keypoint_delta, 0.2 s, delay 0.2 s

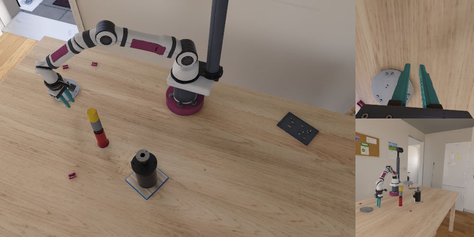R -476 1075 849, 8 99 12, -45 14 -88, 19. Camera 1118, 0 82 58, 100 1 0

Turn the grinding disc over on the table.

R507493520474499507508499499
